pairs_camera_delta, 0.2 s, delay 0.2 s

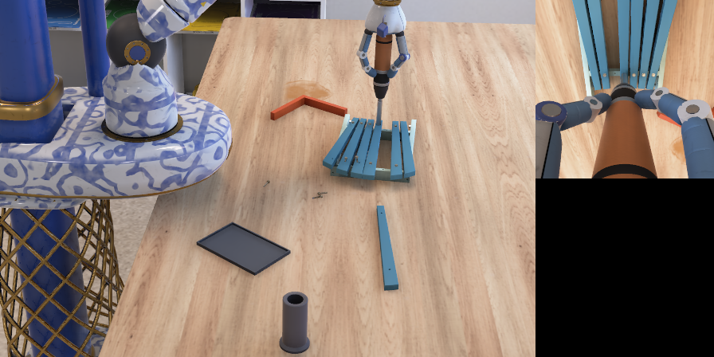R 251 -239 1961, -2 90 44, -75 -30 59, 29, tips 0 -23 146, 22 8 145, -16 14 144. Base. Camera 903, 0 -88 -48

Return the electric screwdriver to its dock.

position x=+16 y=+11 z=-18 rotation rx=+8.0 ry=-3.6 rz=+6.3 grip=-15 thumb thumb_x=+0 thumb_y=+21 thumb_z=-11 index index_x=-28 index_y=-11 index_z=-16 middle middle_x=+22 middle_y=-17 middle_z=-15
